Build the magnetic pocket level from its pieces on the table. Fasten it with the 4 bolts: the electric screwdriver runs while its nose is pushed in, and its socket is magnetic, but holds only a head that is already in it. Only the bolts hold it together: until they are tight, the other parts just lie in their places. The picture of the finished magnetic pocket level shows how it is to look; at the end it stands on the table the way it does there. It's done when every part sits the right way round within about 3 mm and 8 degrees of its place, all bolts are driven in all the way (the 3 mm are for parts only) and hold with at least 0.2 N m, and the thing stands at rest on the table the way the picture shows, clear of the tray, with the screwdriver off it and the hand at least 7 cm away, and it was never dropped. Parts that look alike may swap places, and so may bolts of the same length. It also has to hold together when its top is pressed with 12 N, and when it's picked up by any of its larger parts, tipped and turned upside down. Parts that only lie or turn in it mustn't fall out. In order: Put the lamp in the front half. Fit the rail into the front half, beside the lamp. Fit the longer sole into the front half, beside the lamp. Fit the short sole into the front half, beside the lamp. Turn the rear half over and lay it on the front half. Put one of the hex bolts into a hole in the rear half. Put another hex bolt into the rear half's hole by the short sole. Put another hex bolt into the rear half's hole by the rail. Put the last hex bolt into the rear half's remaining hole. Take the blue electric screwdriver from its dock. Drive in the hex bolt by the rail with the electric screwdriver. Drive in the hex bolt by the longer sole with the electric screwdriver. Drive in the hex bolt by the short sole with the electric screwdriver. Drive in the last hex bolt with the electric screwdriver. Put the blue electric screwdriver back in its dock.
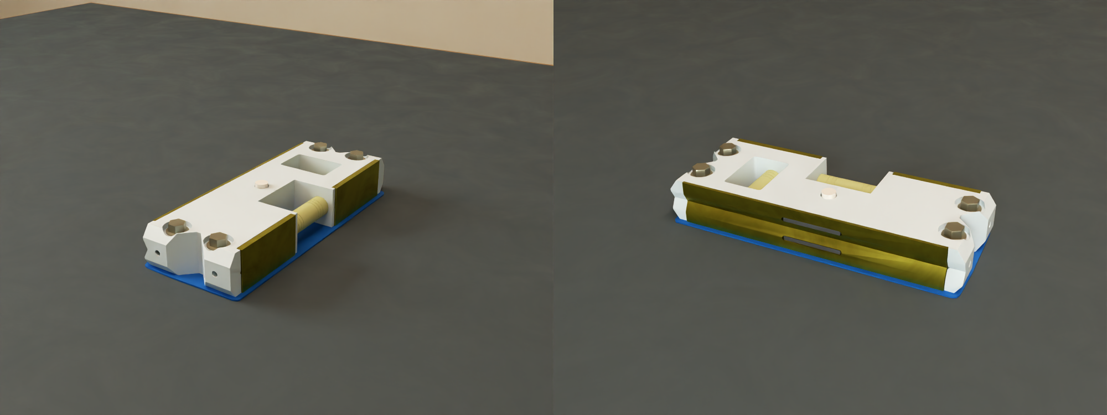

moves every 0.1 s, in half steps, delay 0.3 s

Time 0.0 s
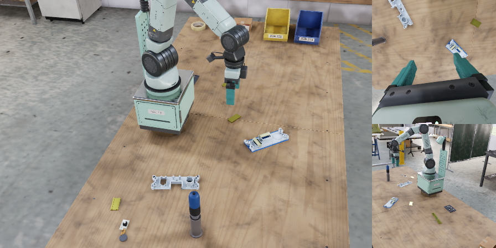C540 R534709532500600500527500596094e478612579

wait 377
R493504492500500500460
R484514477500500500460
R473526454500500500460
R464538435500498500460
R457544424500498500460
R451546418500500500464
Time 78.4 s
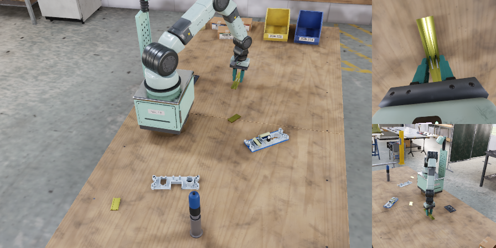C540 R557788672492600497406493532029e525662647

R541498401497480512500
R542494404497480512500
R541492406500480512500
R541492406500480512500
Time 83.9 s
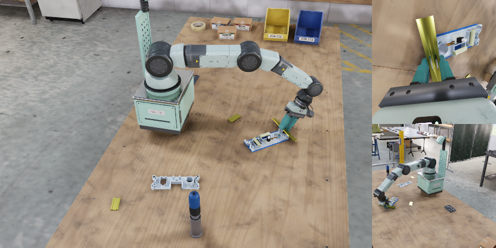C540 R598791576454587481420450466029e555701588

R502504501
R500500500
hold
hold
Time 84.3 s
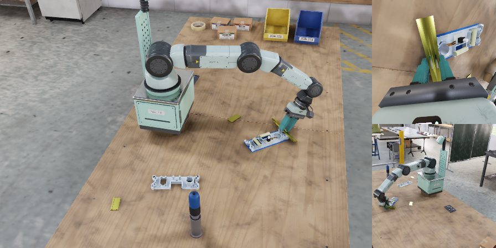C540 R598793576453586481420450466029e555702589

hold
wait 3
R502500501500500500515
R502500501501500498508
hold
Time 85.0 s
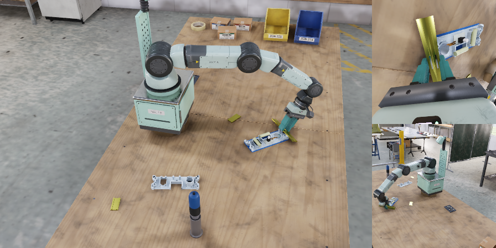C540 R598792576454587481420450466029e555702589

hold
hold
hold
hold
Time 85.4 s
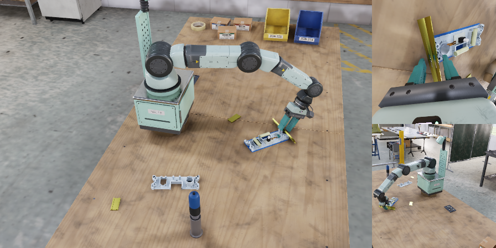C540 R599792577454587481420451466037e555701588

hold
R500498500
R506492501
R510484503
R509482505
R508484502
hold
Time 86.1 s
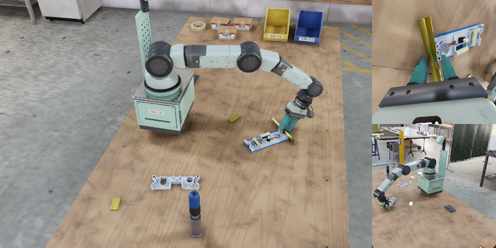C540 R599792577454587481420451466037e555701588

R500498500
hold
hold
hold
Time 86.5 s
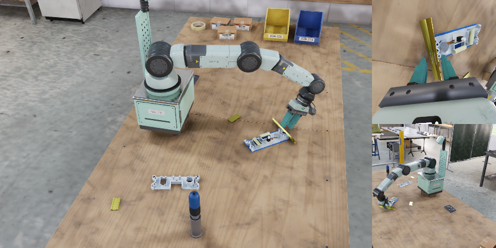C540 R601789577454587482420451466037e555701589

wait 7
R498492499
R498480499
R495478501506502494476
R492488507515502483500
R488494509521504475500
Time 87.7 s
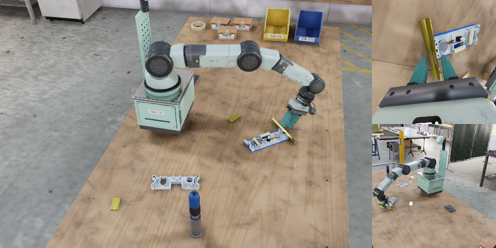C540 R600788577454587481420451466037e555700589

R487496511525504473500
R484496512526504471500
R480494514524502470500
R479492513523502469500
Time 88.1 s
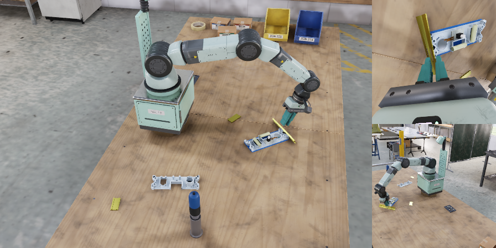C540 R598785578466594493414466463013e553685584

R479492513522504471500
R480490511520504470500
R481490512517502466500
R484492512514502464500
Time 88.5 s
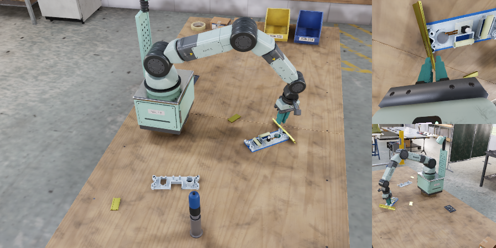C540 R594784581487599510408492461013e546668574

R490494508509504466500
R497494505503504463500
R503498502500504465500
R507504500497504466500
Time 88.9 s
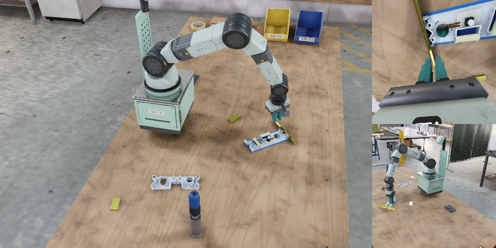C540 R590782584513597521409520463013e539659563

R512516500496504472500
R510526499496502479500
R504528500
R500520500
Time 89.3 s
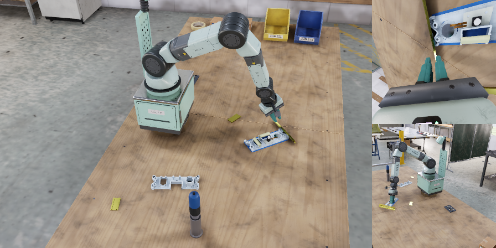C540 R592783584539590519417544466013e536657559

R500508500
hold
hold
hold
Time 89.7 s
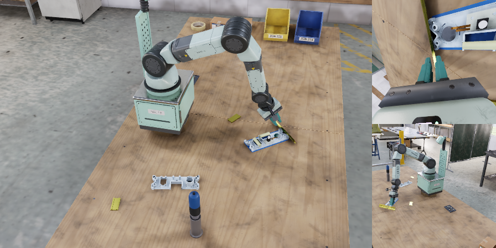C540 R592787584543588518419547465013e538661558

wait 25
R500502500
R502506501
R503512502
R508518502501500498500
R510520503
R508518502
